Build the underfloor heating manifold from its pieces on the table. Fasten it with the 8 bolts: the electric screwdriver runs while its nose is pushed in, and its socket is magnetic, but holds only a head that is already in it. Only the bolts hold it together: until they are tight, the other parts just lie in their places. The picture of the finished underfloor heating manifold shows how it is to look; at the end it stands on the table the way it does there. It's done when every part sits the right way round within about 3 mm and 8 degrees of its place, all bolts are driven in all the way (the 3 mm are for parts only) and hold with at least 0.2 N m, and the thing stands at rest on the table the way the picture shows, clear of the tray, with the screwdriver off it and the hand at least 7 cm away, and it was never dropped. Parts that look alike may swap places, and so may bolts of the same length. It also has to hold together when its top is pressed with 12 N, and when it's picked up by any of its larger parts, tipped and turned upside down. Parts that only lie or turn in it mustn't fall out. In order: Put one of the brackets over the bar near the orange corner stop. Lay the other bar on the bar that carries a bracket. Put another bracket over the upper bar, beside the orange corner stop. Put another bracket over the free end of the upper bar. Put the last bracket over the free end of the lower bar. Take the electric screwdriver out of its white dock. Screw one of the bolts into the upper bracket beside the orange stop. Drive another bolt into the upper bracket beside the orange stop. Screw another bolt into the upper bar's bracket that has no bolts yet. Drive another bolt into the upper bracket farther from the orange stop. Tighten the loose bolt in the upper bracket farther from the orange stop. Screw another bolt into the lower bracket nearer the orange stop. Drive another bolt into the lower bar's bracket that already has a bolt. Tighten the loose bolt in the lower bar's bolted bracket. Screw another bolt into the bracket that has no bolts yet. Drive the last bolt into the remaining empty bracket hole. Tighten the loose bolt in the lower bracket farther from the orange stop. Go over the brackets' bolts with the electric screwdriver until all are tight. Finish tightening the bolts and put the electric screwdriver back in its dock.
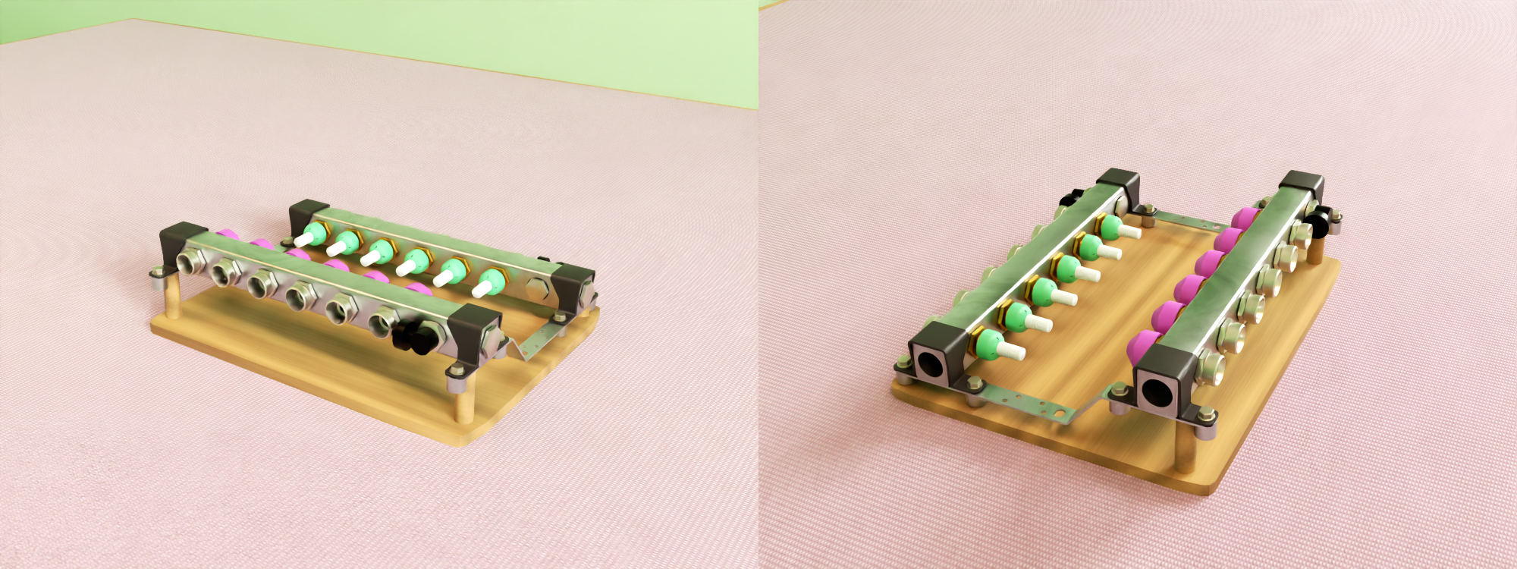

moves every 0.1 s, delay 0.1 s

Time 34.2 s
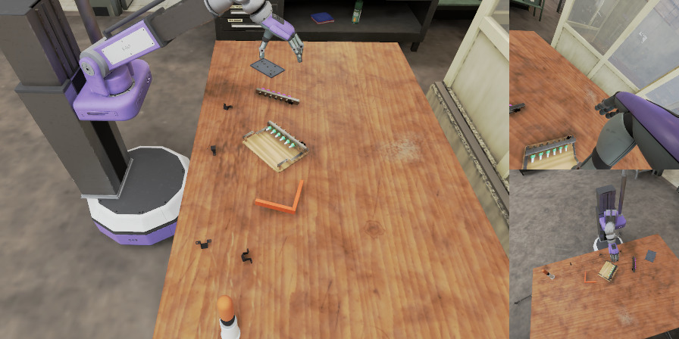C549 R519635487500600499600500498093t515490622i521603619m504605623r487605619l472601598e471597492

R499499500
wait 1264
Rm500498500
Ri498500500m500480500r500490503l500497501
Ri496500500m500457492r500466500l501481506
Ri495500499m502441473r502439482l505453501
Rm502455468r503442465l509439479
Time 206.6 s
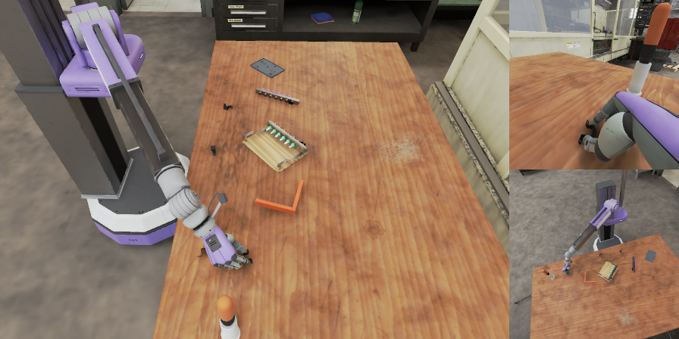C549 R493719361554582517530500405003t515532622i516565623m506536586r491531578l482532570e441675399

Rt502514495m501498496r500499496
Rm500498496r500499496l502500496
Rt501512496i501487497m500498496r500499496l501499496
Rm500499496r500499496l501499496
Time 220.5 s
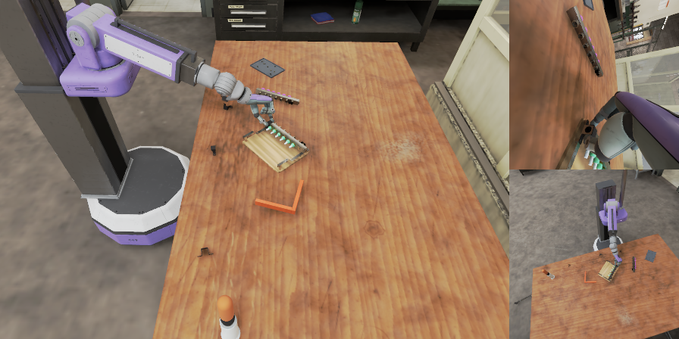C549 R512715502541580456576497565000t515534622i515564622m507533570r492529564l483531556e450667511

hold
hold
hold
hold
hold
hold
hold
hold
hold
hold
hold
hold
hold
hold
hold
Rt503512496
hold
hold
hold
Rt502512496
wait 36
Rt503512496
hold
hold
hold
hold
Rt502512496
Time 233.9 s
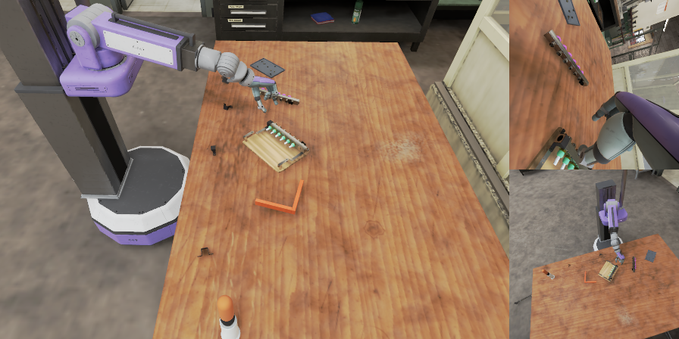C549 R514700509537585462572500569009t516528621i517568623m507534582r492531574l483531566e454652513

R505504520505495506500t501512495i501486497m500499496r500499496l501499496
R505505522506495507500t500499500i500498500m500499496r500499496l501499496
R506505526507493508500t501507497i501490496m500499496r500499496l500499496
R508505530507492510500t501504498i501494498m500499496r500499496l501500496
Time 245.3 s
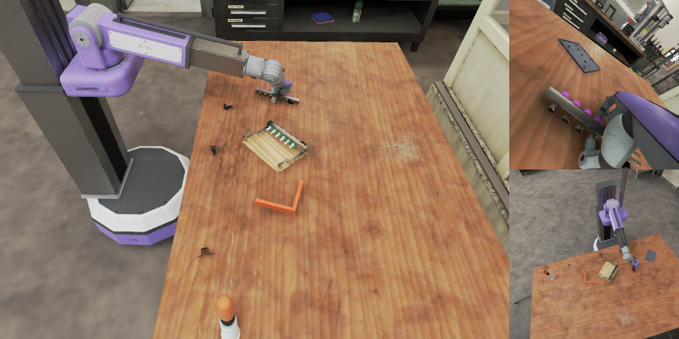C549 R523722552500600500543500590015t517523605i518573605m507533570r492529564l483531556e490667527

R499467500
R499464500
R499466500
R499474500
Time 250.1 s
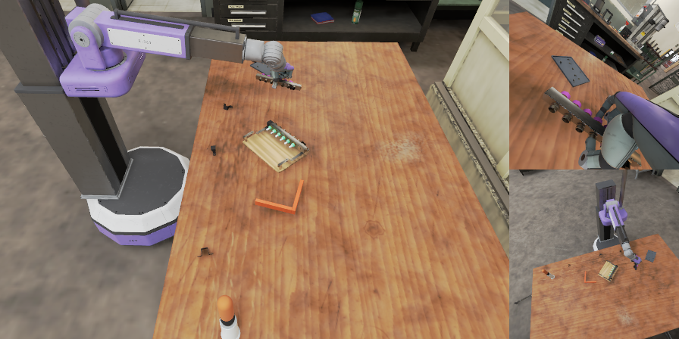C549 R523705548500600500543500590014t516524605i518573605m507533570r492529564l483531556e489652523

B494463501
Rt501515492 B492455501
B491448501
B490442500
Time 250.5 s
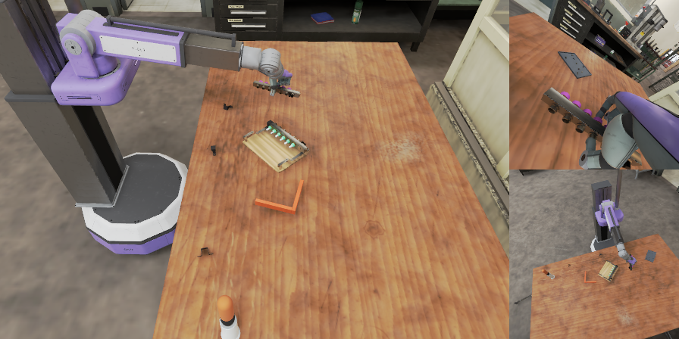C549 R520705533500600500543500590014t516524605i518573605m507533570r492529564l483531556e486652506

B489436501
B489433501
B489430501
B488430501
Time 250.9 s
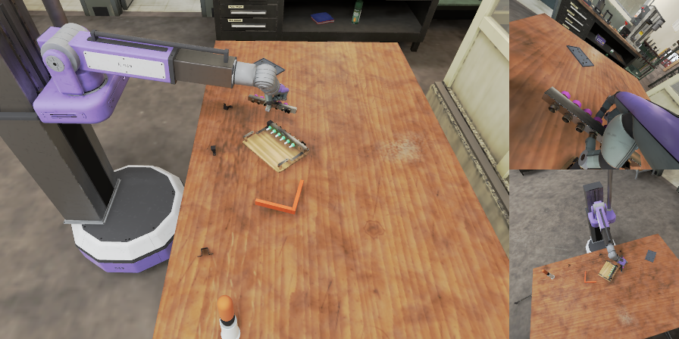C549 R515705507500600500543500590015t517524605i518573605m507533570r492529564l483531556e481652478

B488431501
B488432500
B489435500
B490439501
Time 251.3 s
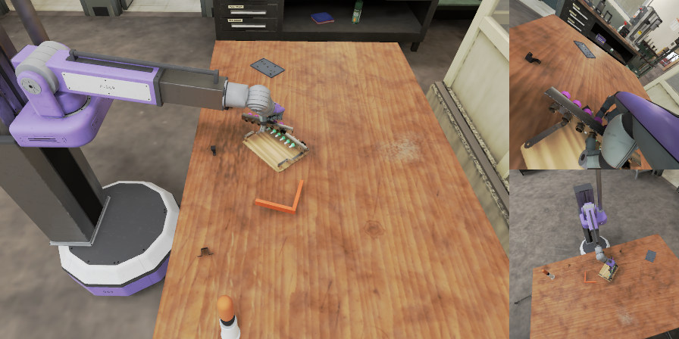C549 R509705478500600500543500590015t517524605i518573605m507533570r492529564l483531556e475652450

B491445501
B492452501
B493460500
B494468500
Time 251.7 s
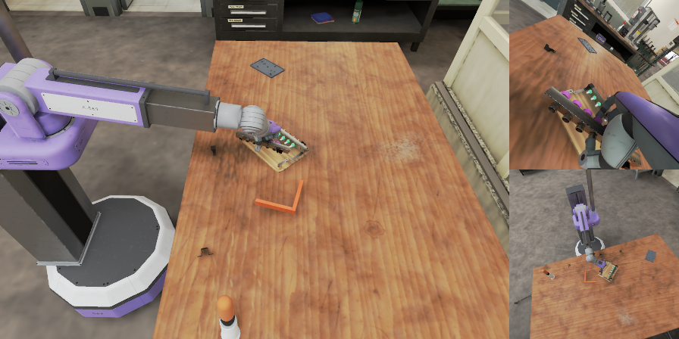C549 R506705456500600500542500591015t517524605i518573605m507533570r492529564l483531556e472652430

Ri502485494 B496478500
B498488501
hold
hold
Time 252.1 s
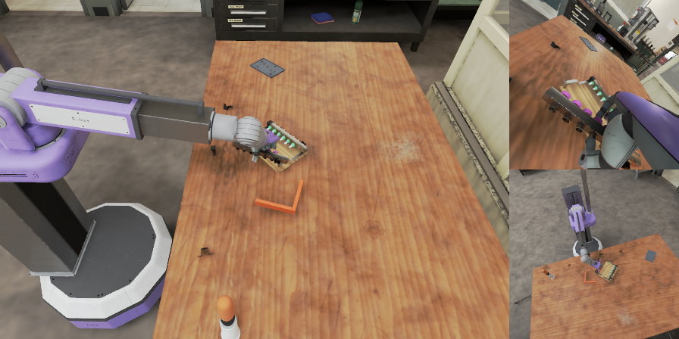C549 R504705448500600500542499591015t517524605i517573605m507533570r492529564l483531556e471652424

hold
hold
hold
hold
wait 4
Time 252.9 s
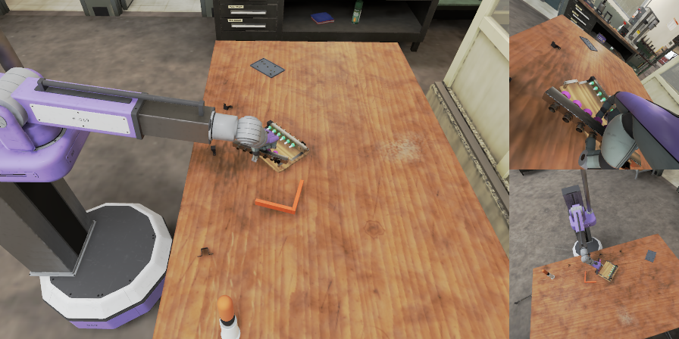C549 R504705449500600500542500591014t517524605i517573605m507533570r492529564l483531556e471652424

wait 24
Rt501515492
Ri502485495
hold
hold
Ri502484493
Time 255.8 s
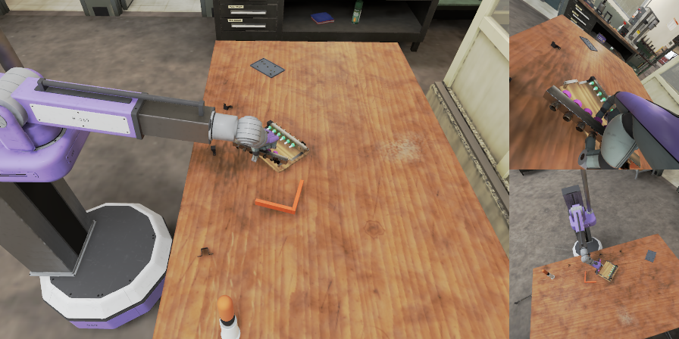C549 R504705449500600500542500591014t518524605i517574606m507533570r492529564l483531556e471652424

hold
hold
R499498501500501500500
R500498503500502500500
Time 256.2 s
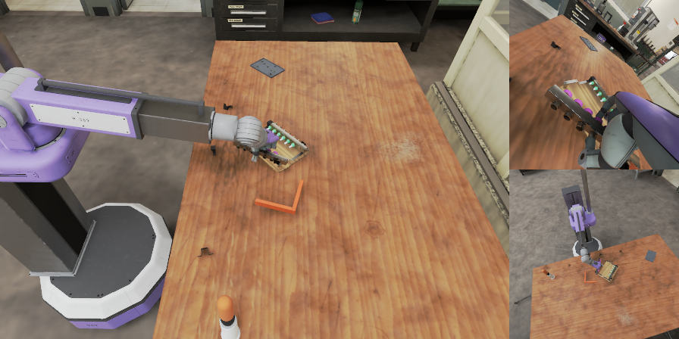C549 R504705449500600500543500590014t518524605i517574606m507533570r492529564l483531556e470652424

R501498507500505500500
R502499513499509500500
R504500519499513500500
R505501524499515500500
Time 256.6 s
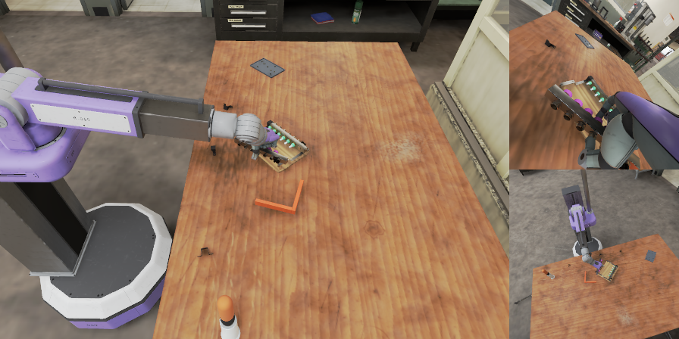C549 R505705453500600499551501586014t518524605i517574606m507533570r492529564l483531556e469652430

R506501525499517500500
R506500524498517500500t499515492
R505502521499514500500
R503507515499510500500
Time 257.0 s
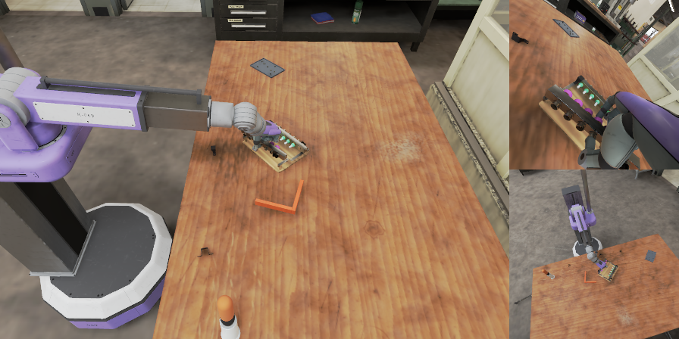C549 R508707464499600497571503571014t517524605i517574606m507533570r492529564l483531556e467653441

R501511508499506500500
R499511503
R499508500
R499503499
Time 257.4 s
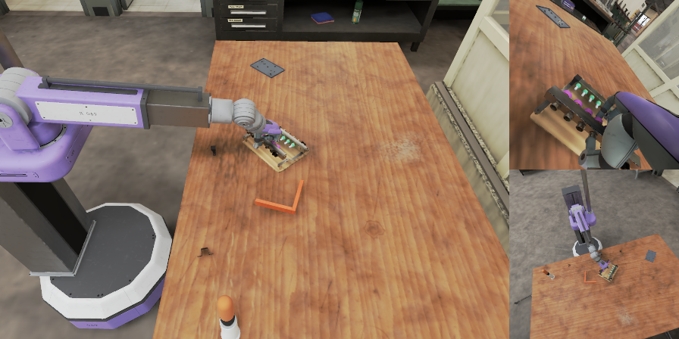C549 R508711466498600496574504567014t517524605i517574606m507533570r492529564l483531556e466657445

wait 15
Ri503483493
hold
hold
hold
Rt499514493
hold
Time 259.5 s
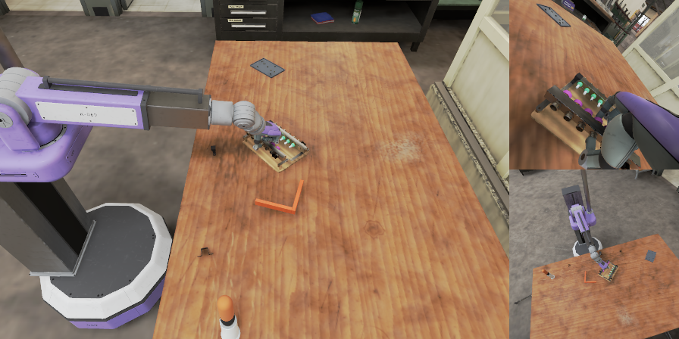C549 R508712466498600496574504567014t517524605i517574606m507533570r492529564l483531556e466657444

hold
hold
hold
Rt501515493
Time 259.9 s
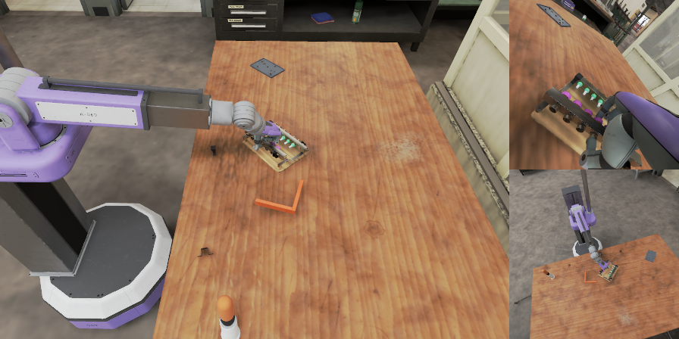C549 R508712466498600496574504567014t516524605i517574606m507533570r492529564l483531556e466657444

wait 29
R499498499501501500500
R499500499501502500500
R499503498501502499500
R499504498501502499500
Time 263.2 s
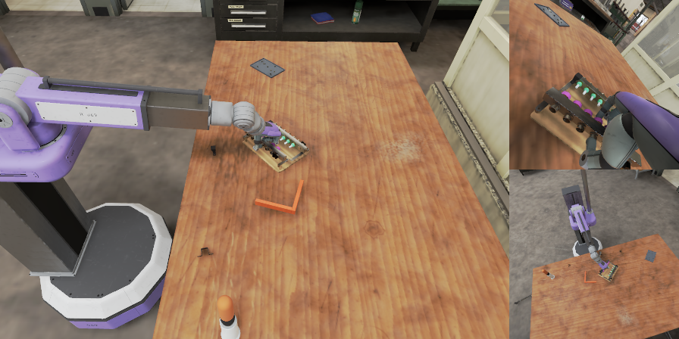C549 R509713466499600497576503565014t516524605i517574606m507533570r492529564l483531556e466658444

R499503499t502515493
R499502499
R499502500
R499501499
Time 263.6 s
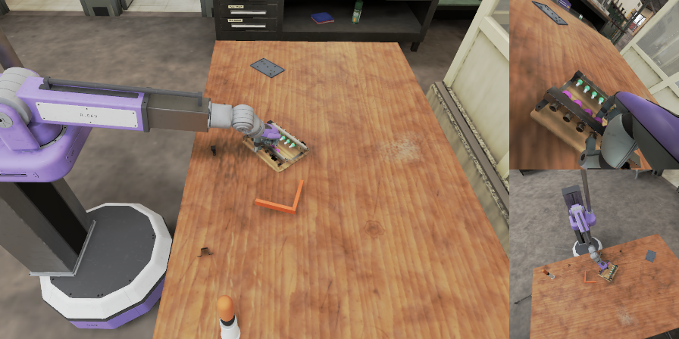C549 R509715466499600498576502565015t517524605i517573606m507533570r492529564l483531556e465660444

hold
hold
Rt500515493
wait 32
Ri503483492
hold
hold
R499499499501499500500i503484493
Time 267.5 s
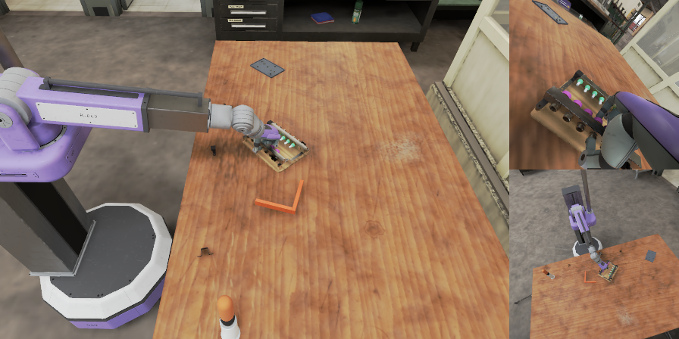C549 R509715466499600498576502565015t517524605i517573605m507533570r492529564l483531556e465660444

R499499499501498500500
hold
hold
R500499500
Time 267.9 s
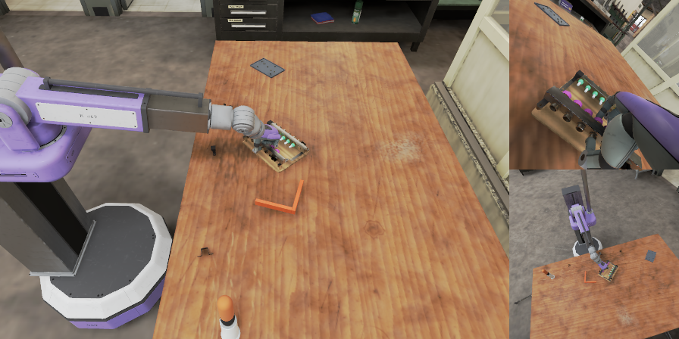C549 R509715466499600499575502566015t517524605i517573605m507533570r492529564l483531556e466660443

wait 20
Rt499515493
hold
hold
hold
hold
hold
hold
hold
hold
hold
hold
hold
hold
hold
hold
hold
hold
R500498499500499499500
hold
R500498499500499500500
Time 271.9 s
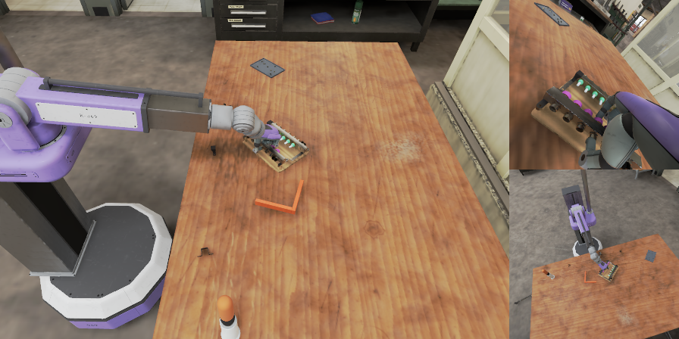C549 R509715466500600498575501566015t516524605i517573605m507533570r492529564l483531556e466660443

hold
hold
hold
hold
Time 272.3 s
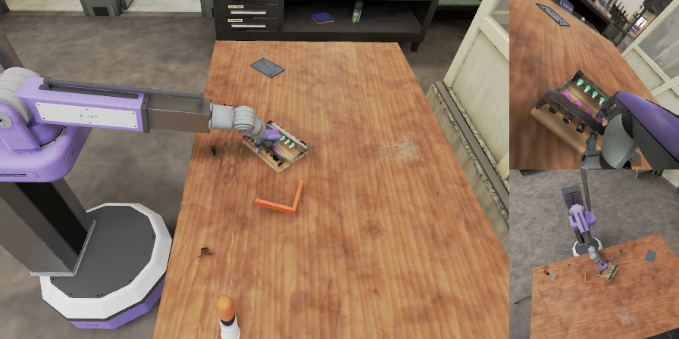C549 R509715466499600498574502567015t516524605i517573605m507533570r492529564l483531556e466660443

Rt501515494
hold
Rt501515493
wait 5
Rt502515493
hold
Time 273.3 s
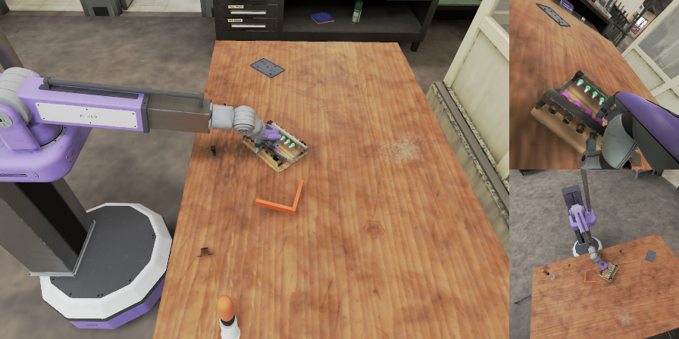C549 R509715466499600498574502567015t516523605i517573605m507533570r492529564l483531556e466660443

hold
hold
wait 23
R499499500500501500500t501516493
hold
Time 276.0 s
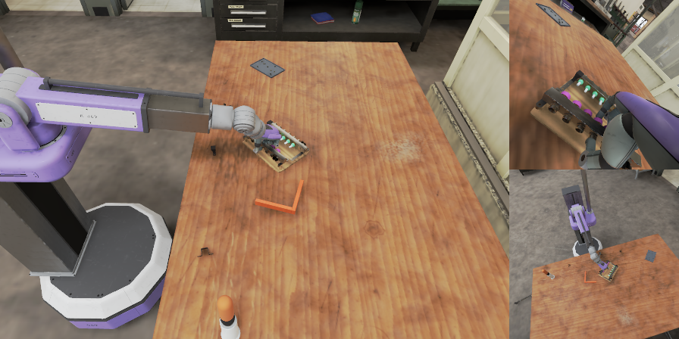C549 R509715466499600498574502567015t517523605i517573605m507533570r492529564l483531556e466660443

R499499500500502500500
R499498500500502500500
hold
hold
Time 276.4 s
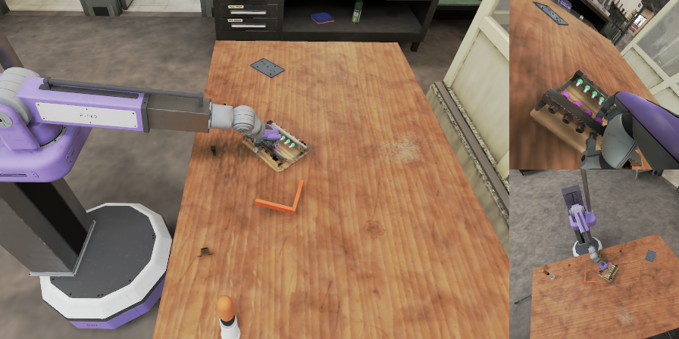C549 R509715466499600498576502565015t516523605i517573605m507533570r492529564l483531556e466660444

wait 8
Ri502485494
hold
hold
hold
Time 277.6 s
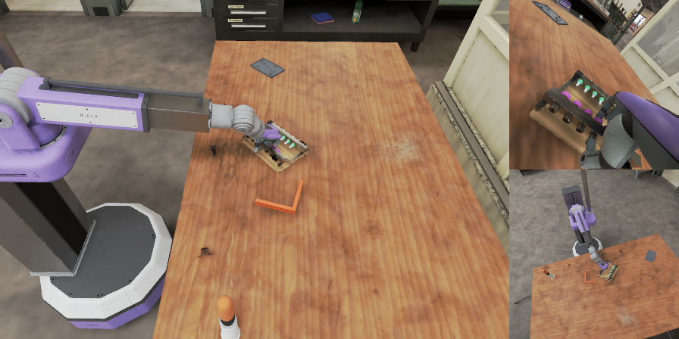C549 R509715466499600498576502565015t516523605i517573605m507533570r492529564l483531556e466660444

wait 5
Rt502516492
hold
hold
hold
hold
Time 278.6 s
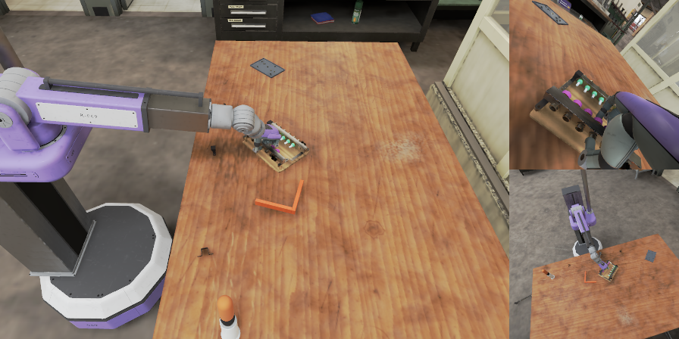C549 R509715466499600498576502565015t518523605i517573605m507533570r492529564l483531556e466660444

hold
hold
hold
hold
hold
hold
hold
Rt500515492
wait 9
Rt499515493
hold
Rt499515492
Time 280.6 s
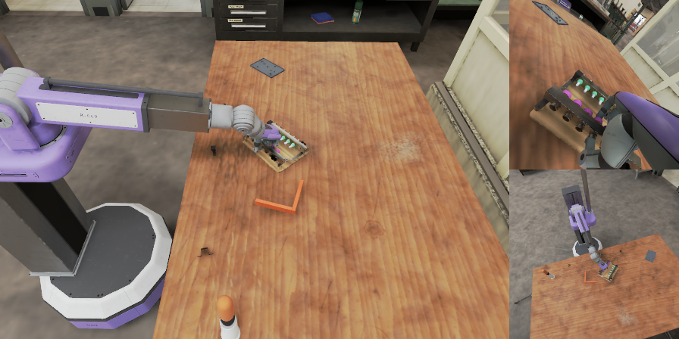C549 R509715466499600498576502565015t517524605i517573605m507533570r492529564l483531556e466660444

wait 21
Ri503484494
hold
hold
hold
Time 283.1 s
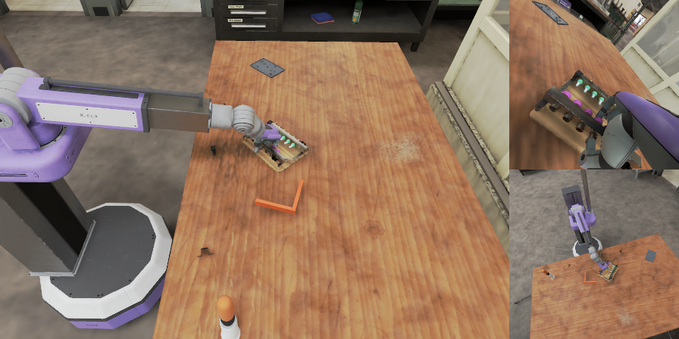C549 R509715466499600498576502565014t517524605i517573606m507533570r492529564l483531556e466660444

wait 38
R499499499t500513495i502486495
Rt500506498i501494498r500500499
R500499499501500500500t500499500i500501500r500500499
Rr499500500
R499499499i500501500r499500500
